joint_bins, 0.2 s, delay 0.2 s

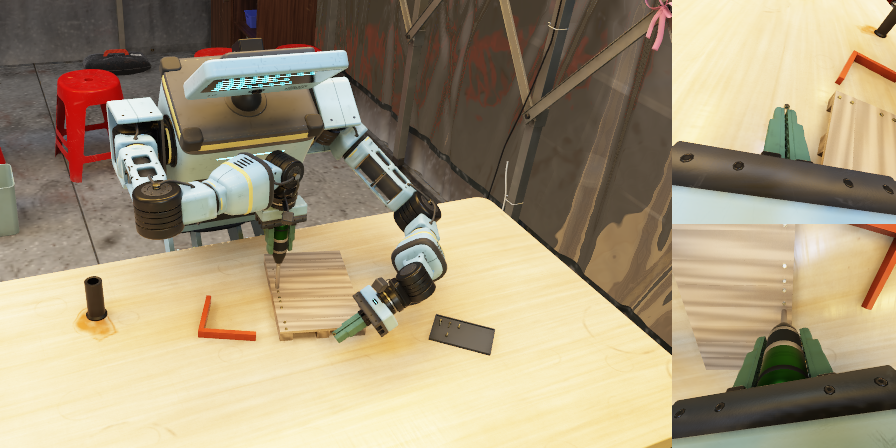R joints 124 9 -88 120 94 -90 110, 324 22 153, 0 0 -100, 1 -100 0, 38. L joints 79 33 -53 81 108 -62 115, 570 74 64, 0 -87 -50, -100 0 0, 2. Torso joints 364. Base. Camera 1657 -544 1150, -74 40 -54, 42 90 9

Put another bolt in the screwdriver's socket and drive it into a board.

128 130 129 129 128 128 127 1 128 128 128 128 128 128 128 0 128 128 128 128
